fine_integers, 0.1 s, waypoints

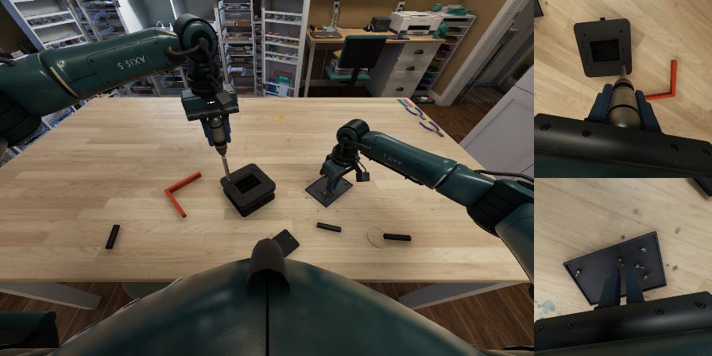R 510 -216 792, 0 0 -100, -55 84 0, 9. L 503 122 992, -1 -1 -100, -34 94 -1, 33. Base. Head 0 48. Camera 108 0 1281, 67 0 -74, 0 -100 0
50995,-21634,79248,8961,-30097,5,915,50261,12231,99152,5403,-30876,105,3267,0,0,0,17,8390

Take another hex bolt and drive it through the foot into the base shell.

50878,-21655,78402,8539,-30264,-99,957,50266,12279,98896,5403,-30941,13,0,-2,-9,-3,27,8389
